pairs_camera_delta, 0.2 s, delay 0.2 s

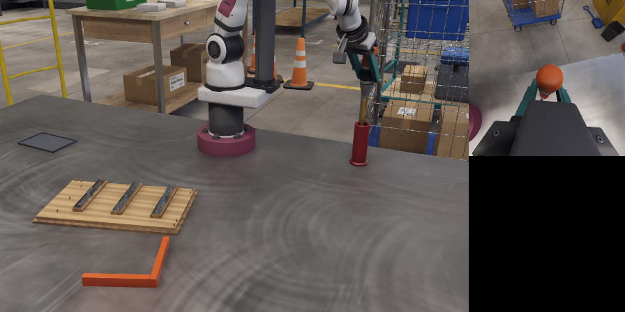R 335 -202 1211, 42 53 73, 73 28 -62, 34. Camera 1318, -1 -91 -41

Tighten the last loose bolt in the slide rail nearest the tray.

position x=-14 y=-57 z=-34 rotation rx=-0.4 ry=+2.0 rz=+1.6 grip=-34
